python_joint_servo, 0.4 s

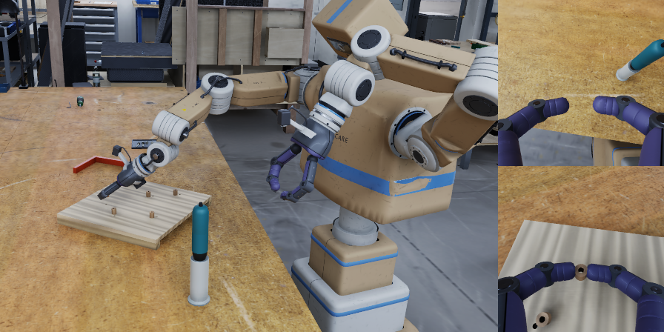R joints 94 5 -116 50 -68 -33 -92, 642 -299 824, 59 -49 -64, -64 -77 0, 8, tips 0 -13 130, 0 12 129. L joints 155 49 -117 122 -77 14 -110, 428 322 1057, 53 0 -85, 0 -100 0, 23, tips 0 20 130, 0 -19 131. Torso joints 395. Base. Camera 838 1097 1440, -39 -85 -35, -92 40 5
right.servo_j([1.648, 0.080, -2.033, 0.873, -1.192, -0.569, -1.602])
right.gripper.move(0.008)
right.move_thumb(0.000, -0.013, 0.130)
right.move_index(0.000, 0.012, 0.129)
left.servo_j([2.701, 0.863, -2.036, 2.138, -1.343, 0.238, -1.915])
left.gripper.move(0.023)
left.move_thumb(0.000, 0.020, 0.130)
left.move_index(0.000, -0.019, 0.131)
torso.move(0.395)
base.move(0.000, 0.000, 0.000)

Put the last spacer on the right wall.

right.servo_j([1.605, 0.053, -2.045, 0.784, -1.136, -0.535, -1.654])
right.gripper.move(0.000)
right.move_thumb(0.000, -0.009, 0.128)
right.move_index(0.000, 0.007, 0.127)
